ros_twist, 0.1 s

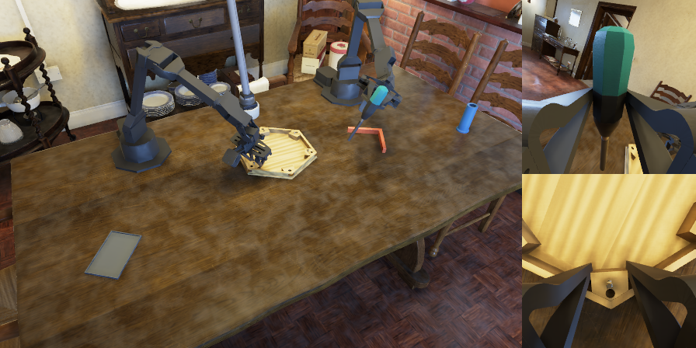R 337 -134 789, -10 25 -96, 93 37 0, 39. L 504 193 1019, 60 -80 3, -75 -55 36, 34. Camera 1238 -594 1619, -66 35 -66, 47 88 0

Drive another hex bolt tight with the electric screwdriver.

right_twist: {linear: {x: 0.000, y: 0.000, z: 0.000}, angular: {x: 0.00, y: 0.00, z: 0.00}}
right_gripper: {position: 0.029}
left_twist: {linear: {x: 0.000, y: 0.000, z: 0.000}, angular: {x: 0.00, y: 0.00, z: 0.00}}
left_gripper: {position: 0.023}
